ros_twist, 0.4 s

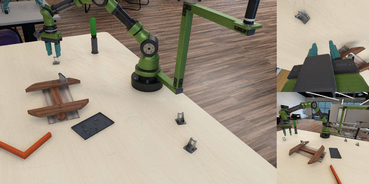R 393 -334 110, 0 0 -100, -68 73 0, 42. Camera 602 977 674, -42 -74 -54, -88 47 3

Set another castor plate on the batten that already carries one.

twist: {linear: {x: -0.045, y: -0.212, z: -0.009}, angular: {x: -0.01, y: 0.01, z: 0.92}}
gripper: {position: 0.042}
